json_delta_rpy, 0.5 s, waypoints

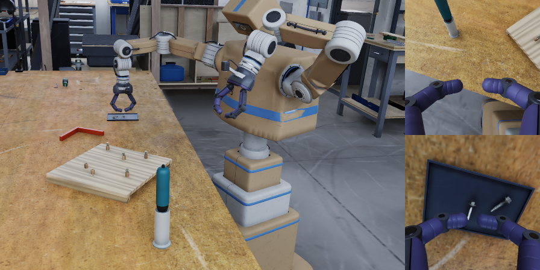R 328 -599 788, 0 0 -100, 98 -19 0, 10, tips 0 -14 130, 0 13 131. L 428 320 1058, 53 0 -85, 0 -100 0, 23, tips 0 20 130, 0 -19 131. Base. Camera 1138 1257 1440, -53 -77 -35, -83 55 5

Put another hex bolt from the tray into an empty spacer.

{"right": {"position": {"x": -1.7, "y": 0.6, "z": -28.2}, "thumb": {"thumb_x": 0.0, "thumb_y": -0.8, "thumb_z": -0.1}, "index": {"index_x": 0.0, "index_y": -0.1, "index_z": 0.1}}, "left": {"position": {"x": 0.0, "y": 0.1, "z": 0.0}, "thumb": {"thumb_x": 0.0, "thumb_y": -0.1, "thumb_z": 0.0}, "index": {"index_x": 0.0, "index_y": 0.1, "index_z": 0.1}}}
